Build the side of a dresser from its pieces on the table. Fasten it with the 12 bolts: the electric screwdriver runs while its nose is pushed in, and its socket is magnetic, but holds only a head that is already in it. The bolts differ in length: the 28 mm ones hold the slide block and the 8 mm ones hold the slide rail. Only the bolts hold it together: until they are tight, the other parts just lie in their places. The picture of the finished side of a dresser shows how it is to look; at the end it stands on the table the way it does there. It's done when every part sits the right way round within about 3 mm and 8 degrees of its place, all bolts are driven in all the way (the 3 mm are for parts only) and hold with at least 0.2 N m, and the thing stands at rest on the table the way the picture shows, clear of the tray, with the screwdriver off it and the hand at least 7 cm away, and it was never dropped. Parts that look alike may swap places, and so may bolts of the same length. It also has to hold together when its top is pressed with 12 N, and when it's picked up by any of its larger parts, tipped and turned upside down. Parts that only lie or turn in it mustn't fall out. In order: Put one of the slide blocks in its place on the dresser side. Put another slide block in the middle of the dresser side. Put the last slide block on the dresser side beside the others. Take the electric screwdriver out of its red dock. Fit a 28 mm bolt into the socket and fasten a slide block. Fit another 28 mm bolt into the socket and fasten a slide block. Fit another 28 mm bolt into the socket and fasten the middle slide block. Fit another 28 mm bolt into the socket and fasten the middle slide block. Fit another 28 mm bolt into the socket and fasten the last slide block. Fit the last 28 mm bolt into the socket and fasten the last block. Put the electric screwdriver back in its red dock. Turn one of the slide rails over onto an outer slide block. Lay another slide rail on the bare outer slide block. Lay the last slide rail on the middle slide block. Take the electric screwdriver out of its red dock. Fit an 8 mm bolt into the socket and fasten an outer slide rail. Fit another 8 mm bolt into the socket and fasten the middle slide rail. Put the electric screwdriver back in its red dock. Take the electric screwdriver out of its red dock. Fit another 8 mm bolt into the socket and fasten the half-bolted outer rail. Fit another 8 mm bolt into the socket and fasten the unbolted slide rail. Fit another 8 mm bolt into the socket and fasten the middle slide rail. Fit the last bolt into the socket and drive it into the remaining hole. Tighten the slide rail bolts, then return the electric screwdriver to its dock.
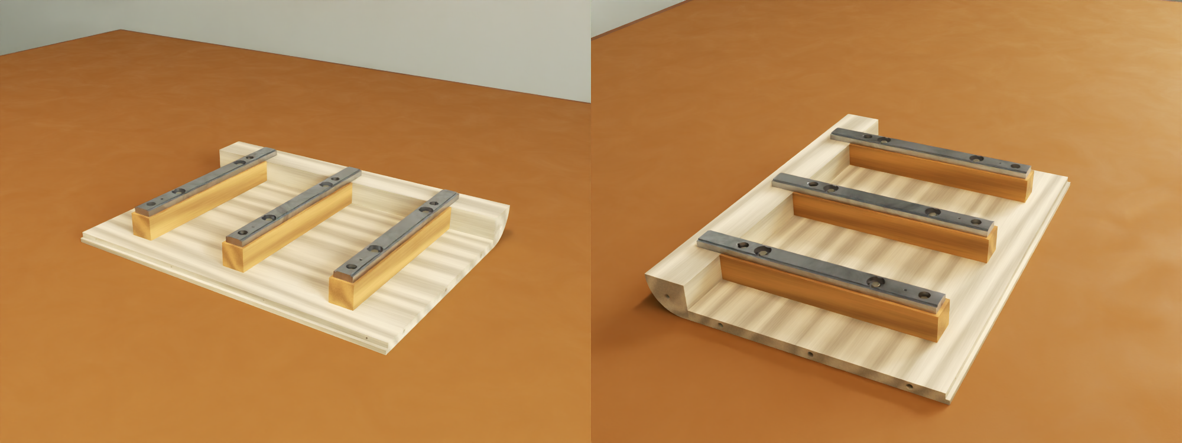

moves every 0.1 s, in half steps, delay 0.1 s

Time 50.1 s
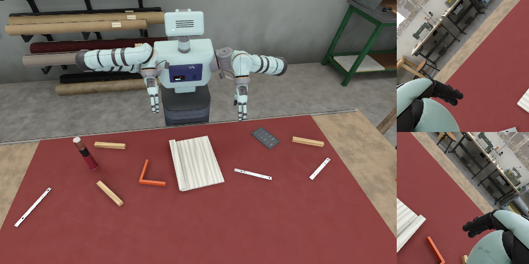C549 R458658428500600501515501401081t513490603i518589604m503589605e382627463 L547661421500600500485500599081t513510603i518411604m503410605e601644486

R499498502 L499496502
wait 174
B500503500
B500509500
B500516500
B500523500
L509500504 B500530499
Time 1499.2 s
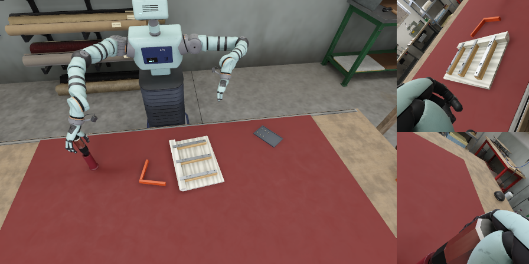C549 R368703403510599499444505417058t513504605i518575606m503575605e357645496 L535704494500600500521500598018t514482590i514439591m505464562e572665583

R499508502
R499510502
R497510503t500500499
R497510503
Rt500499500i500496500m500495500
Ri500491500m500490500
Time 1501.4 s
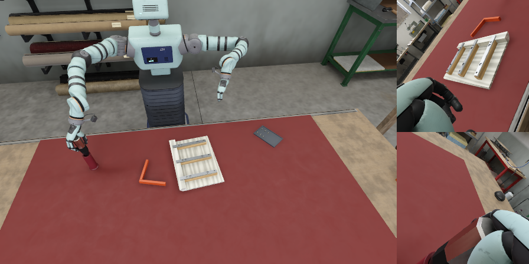C549 R367704403511599498444505417031t513516604i517561605m503558606e357645496 L535704494500600500521500598018t514482590i514439591m505464562e572665583

Rt502521494
Rt502522494i499484496m501491498
R499508502
hold
Rm501492497
Rt502522493
hold
hold
hold
hold
hold
hold
hold
hold
hold
hold
R499508502
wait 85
R499504502
R497498503
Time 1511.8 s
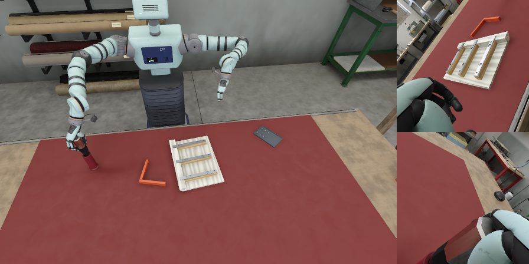C549 R367704403511599498444505417026t513519604i518559605m503557605e357645496 L535704494500600500521500598018t514482590i514439591m505464562e572665583

R498486504e506492501
R499468506m500491496
R501446507
R501434507
R500426504t503521494
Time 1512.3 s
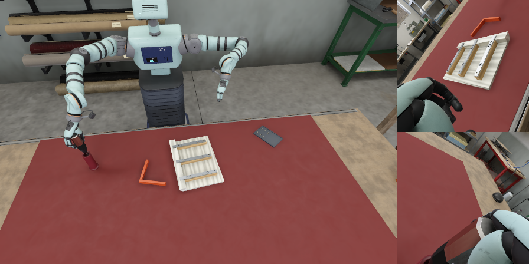C549 R367697403511599499444505417026t513520604i517560605m503557605e357642497 L535704493500600500521500598018t514482590i514439591m505464562e572665583

R498422504
R497420501i500483495
R497426503m501492497
R498438505t502522493
R499456506
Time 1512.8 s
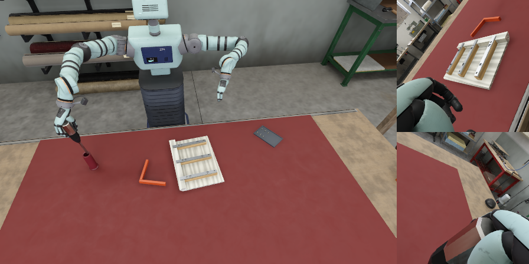C549 R367677403511599499444505417026t514519604i519559605m503556605e359636498 L535704493500600500521500598018t514482590i514439591m505464562e572665584

R500474504
Ri498484495
hold
R498496505
hold
